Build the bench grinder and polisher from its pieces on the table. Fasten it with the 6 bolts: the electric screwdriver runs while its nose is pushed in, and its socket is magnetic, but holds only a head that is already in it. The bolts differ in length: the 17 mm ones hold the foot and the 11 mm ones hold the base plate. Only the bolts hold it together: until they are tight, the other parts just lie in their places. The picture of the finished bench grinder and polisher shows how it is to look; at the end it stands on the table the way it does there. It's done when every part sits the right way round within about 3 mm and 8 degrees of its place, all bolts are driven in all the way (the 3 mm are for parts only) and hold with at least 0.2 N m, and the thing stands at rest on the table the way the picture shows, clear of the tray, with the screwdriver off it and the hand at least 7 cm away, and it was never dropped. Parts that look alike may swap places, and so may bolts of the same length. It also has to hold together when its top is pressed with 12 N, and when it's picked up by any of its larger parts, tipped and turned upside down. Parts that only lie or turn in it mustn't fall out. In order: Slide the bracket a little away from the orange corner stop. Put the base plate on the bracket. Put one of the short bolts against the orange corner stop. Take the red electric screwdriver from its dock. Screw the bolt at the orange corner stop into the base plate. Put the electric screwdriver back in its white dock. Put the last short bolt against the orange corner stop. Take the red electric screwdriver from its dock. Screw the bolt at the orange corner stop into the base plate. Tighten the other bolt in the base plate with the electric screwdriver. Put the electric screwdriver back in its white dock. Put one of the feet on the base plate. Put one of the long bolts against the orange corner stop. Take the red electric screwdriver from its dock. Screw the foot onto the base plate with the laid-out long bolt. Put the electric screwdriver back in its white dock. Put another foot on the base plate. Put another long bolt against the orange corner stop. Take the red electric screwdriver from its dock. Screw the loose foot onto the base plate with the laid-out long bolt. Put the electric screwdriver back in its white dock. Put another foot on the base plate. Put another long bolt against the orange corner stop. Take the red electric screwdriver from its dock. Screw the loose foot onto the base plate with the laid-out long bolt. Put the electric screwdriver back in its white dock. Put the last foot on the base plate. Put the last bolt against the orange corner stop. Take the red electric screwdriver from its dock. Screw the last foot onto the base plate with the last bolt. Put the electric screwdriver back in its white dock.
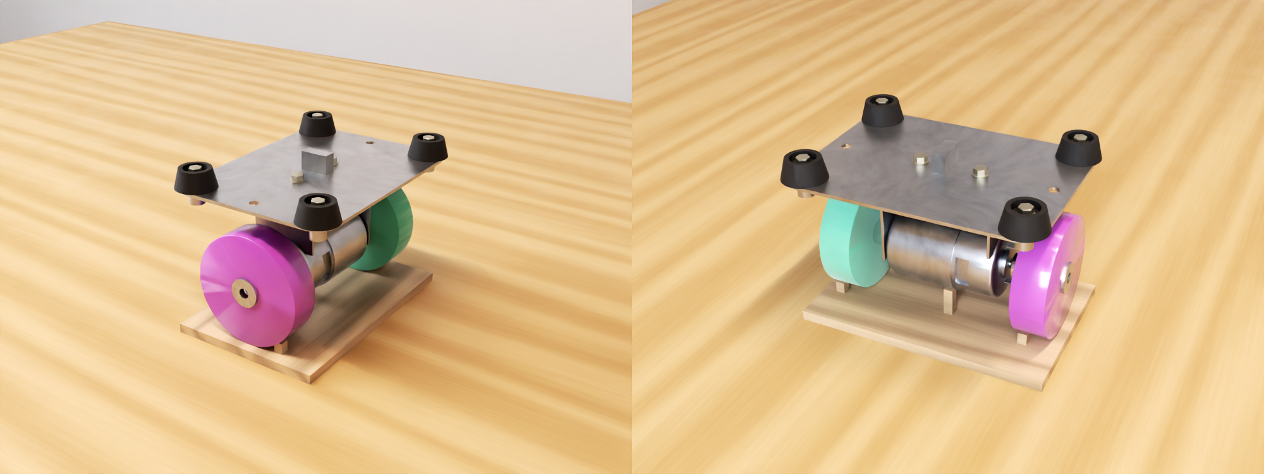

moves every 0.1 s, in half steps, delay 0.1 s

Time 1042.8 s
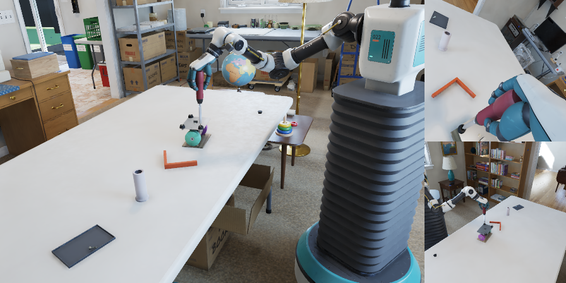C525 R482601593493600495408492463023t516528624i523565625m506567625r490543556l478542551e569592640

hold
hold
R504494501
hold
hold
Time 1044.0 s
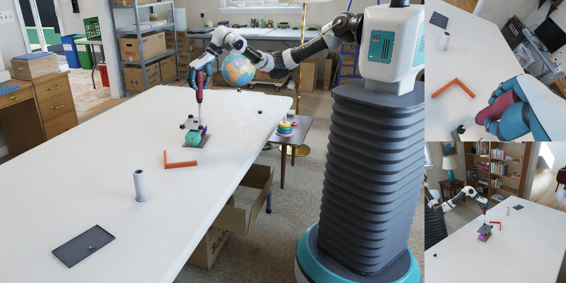C525 R482600593493600495408492463023t516528624i523565625m506567625r490543556l478542551e569592640

hold
hold
R504494501
hold
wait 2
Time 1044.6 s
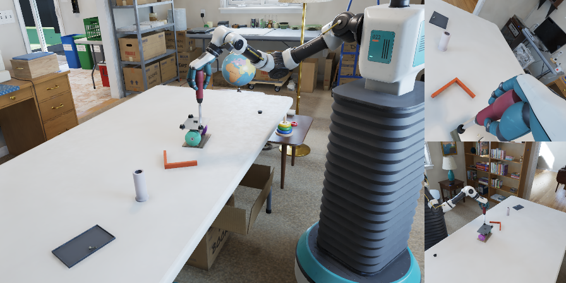C525 R482600593493600495408492463023t516528624i523565625m506567625r490543556l478542551e569592640

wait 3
R502496498
R502498498
hold
R504498501
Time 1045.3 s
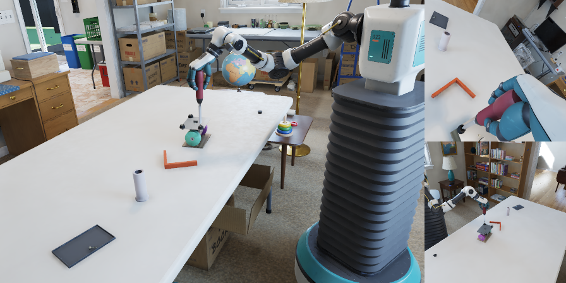C525 R482601593493600495408492463023t516528624i523565625m506567625r490543556l478542551e569592640

R504498501
R504494499
R502494498i499494499
hold
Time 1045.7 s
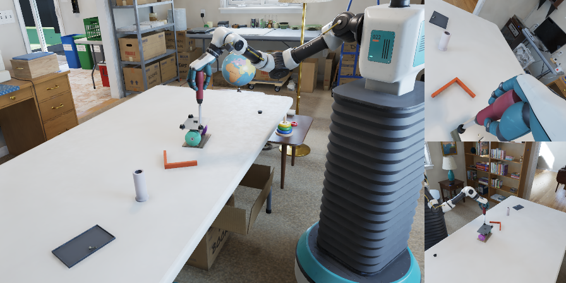C525 R482601593493600495408492463023t516528624i523565625m506567625r490543556l478542551e569592640

Ri499493498
hold
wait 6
R502492500
R502490500
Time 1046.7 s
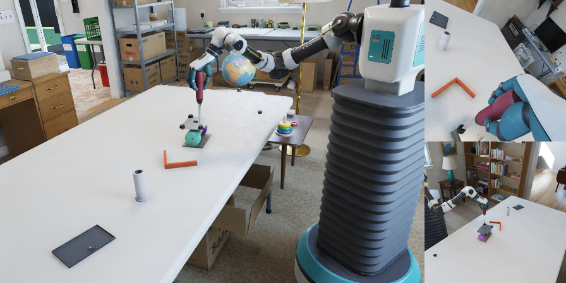C525 R482601593493600495408492463023t516528624i524565625m506567625r490543556l478542551e569592640

R504488499
R504490499
hold
hold
hold
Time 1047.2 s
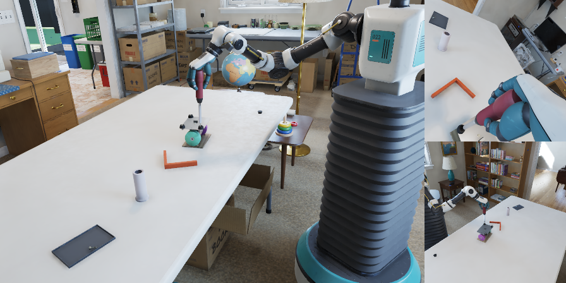C525 R482600593493600495408492463023t516528624i524565625m506567625r490543556l478542551e569592640

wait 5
R504494499
hold
R504496499
R504498499
R504498499
R504498499
